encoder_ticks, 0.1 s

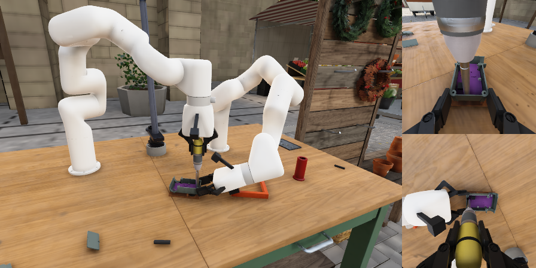R joints 29 13 19 109 -4 59 79, 420 50 187, -1 1 -100, -50 -86 -1, 31. L joints -34 51 47 119 31 57 -136, 426 73 37, -47 -80 -38, -86 51 0, 61. Camera 1054 -230 480, -86 39 -33, 41 91 3
2380,2192,2259,3287,2004,2717,2951,31,1656,2633,2580,3397,2397,2698,502,61

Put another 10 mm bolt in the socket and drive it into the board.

2380,2192,2258,3295,2002,2709,2953,0,1655,2633,2580,3396,2398,2699,501,52
